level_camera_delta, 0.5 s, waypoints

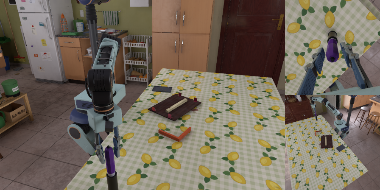R -130 521 610, 0 100 0, -83 0 -55, 46. Base. Camera 726, -1 43 90, 100 3 0

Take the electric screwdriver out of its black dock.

R500549500500500500500 B500500500
